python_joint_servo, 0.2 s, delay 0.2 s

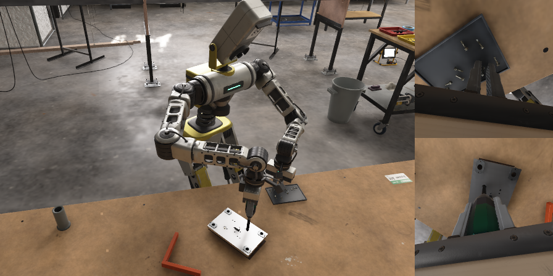R joints 83 50 -82 86 85 -92 3, 504 -287 147, 1 0 -100, 53 -85 1, 35. L joints 54 8 -69 84 53 -95 -7, 427 -25 18, 2 -6 -100, -96 -29 0, 10. Torso joints 370. Base. Camera 944 -883 925, -62 55 -57, 65 76 2
right.servo_j([1.453, 0.873, -1.425, 1.497, 1.484, -1.613, 0.060])
right.gripper.move(0.035)
left.servo_j([0.940, 0.132, -1.200, 1.460, 0.922, -1.664, -0.121])
left.gripper.move(0.010)
torso.move(0.370)
base.move(0.000, 0.000, 0.000)

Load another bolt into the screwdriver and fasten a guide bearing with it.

right.servo_j([1.445, 0.870, -1.426, 1.487, 1.487, -1.607, 0.052])
right.gripper.move(0.025)
left.servo_j([0.938, 0.133, -1.202, 1.460, 0.920, -1.661, -0.123])
left.gripper.move(0.007)
